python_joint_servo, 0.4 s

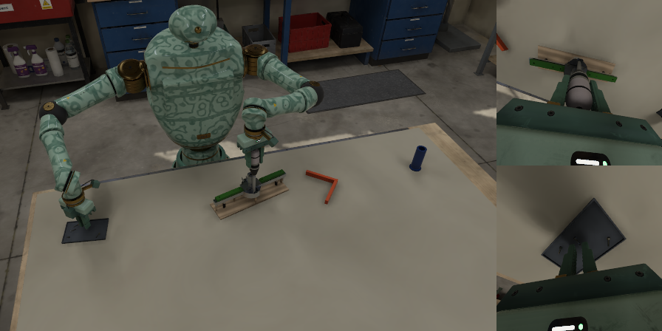R joints 77 72 -81 86 -122 89 -152, 478 -493 32, 0 0 -100, 65 76 0, 12. L joints 98 29 -76 98 133 -128 -52, 513 119 210, 1 0 -100, 26 -97 0, 36. Torso joints 250. Base. Camera 1556 -194 1159, -72 20 -66, 27 96 0
right.servo_j([1.339, 1.265, -1.420, 1.501, -2.134, 1.550, -2.653])
right.gripper.move(0.012)
left.servo_j([1.712, 0.509, -1.330, 1.708, 2.329, -2.229, -0.902])
left.gripper.move(0.036)
torso.move(0.250)
base.move(0.000, 0.000, 0.000)

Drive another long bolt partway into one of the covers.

right.servo_j([1.315, 1.258, -1.421, 1.492, -2.127, 1.519, -2.641])
left.servo_j([1.702, 0.510, -1.327, 1.707, 2.318, -2.225, -0.908])
left.gripper.move(0.026)
